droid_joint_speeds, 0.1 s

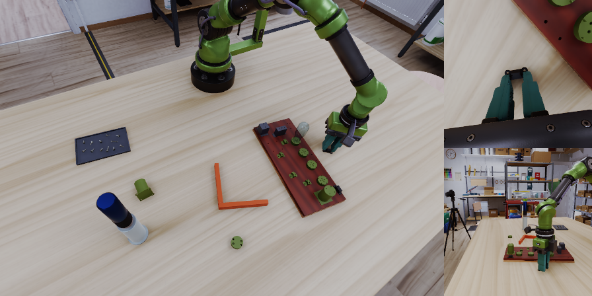R joints -3 47 23 85 -37 60 -117, 466 162 17, 0 1 -100, -72 -70 0, 17. Camera 622 -380 588, -45 34 -83, 52 85 7

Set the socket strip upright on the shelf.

[0.03, -0.19, -0.03, 0.00, 0.08, 0.18, 0.16, 1.00]
